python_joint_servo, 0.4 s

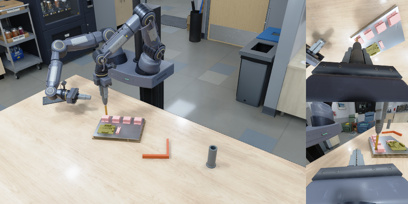R joints 22 85 33 61 12 86 56, 461 0 99, -56 82 -13, 82 57 -1, 2. L joints -4 35 7 99 -29 53 19, 477 157 183, 2 -1 -100, 18 98 -1, 31. Torso joints 534. Base. Camera 1390 1195 1007, -67 -51 -54, -60 80 -2
right.servo_j([0.377, 1.491, 0.569, 1.065, 0.215, 1.496, 0.969])
right.gripper.move(0.002)
left.servo_j([-0.077, 0.605, 0.117, 1.729, -0.513, 0.923, 0.323])
left.gripper.move(0.031)
torso.move(0.534)
base.move(0.000, 0.000, 0.000)

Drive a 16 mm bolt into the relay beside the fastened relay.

right.gripper.move(0.000)
left.servo_j([-0.072, 0.610, 0.117, 1.733, -0.513, 0.915, 0.321])
left.gripper.move(0.000)
